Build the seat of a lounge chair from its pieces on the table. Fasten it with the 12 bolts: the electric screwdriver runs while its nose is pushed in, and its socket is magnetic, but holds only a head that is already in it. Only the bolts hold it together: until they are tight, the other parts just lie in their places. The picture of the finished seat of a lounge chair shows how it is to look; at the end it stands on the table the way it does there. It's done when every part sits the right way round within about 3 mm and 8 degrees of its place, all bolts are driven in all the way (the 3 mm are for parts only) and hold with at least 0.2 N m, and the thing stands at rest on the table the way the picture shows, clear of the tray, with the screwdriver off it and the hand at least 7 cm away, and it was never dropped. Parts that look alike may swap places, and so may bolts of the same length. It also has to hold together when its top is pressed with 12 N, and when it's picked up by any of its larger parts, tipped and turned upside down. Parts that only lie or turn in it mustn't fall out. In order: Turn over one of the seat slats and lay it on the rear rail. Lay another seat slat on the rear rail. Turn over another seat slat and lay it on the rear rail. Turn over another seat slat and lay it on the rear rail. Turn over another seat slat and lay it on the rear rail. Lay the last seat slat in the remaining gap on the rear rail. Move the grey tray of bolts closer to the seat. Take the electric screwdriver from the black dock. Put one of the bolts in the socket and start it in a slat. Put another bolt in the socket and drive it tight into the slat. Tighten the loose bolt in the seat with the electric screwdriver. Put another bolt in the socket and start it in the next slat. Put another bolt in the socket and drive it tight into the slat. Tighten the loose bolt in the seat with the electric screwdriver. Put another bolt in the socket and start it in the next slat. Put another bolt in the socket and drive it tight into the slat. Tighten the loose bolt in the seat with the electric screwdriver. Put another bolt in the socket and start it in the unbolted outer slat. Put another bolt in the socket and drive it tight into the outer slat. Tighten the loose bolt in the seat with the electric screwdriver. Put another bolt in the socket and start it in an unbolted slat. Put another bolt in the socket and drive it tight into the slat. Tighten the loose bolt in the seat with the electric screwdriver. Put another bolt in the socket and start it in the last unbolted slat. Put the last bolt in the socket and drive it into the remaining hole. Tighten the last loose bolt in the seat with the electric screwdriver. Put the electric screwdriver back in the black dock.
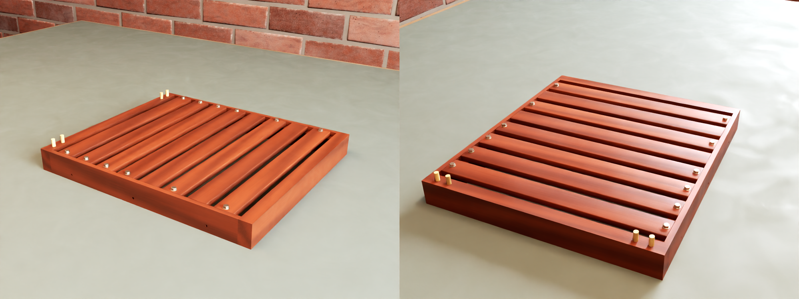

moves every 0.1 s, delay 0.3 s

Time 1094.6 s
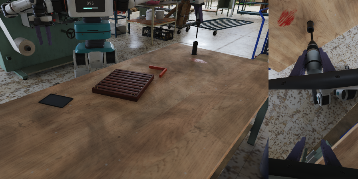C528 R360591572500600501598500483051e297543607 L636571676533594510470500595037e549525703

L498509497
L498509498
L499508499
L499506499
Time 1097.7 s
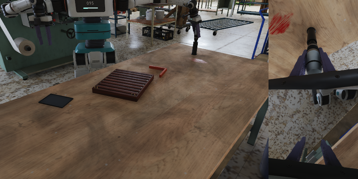C528 R360591572500600501598500482051e297543607 L636603674533594510470500595037e549530705

hold
hold
hold
hold
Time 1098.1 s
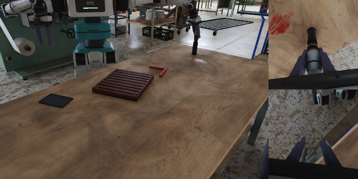C528 R360591572500600501598500482051e297543607 L636604674534594510470501595037e549530705

hold
hold
hold
L499500501500500500538
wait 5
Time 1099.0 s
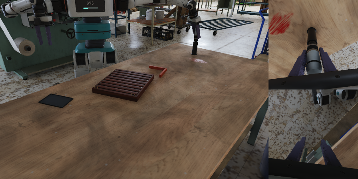C528 R360591572500600501598500483051e297543607 L636604675534594510470501595052e549530706

hold
L499497499
L497492499
L495484499
L492476498
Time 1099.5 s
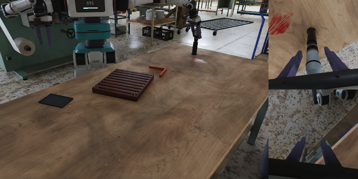C528 R360591572500600501598500483051e297543607 L636604675534594510470501595075e549530706

L489468497
L487462497e495494507
L487460496
L486460496
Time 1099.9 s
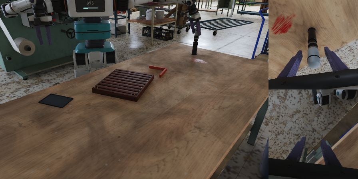C528 R360591572500600501598500482051e297543607 L633596674534594510470501595075e548528707

L487464496
L489469497
L492477497500500501500e501498499
L495486498
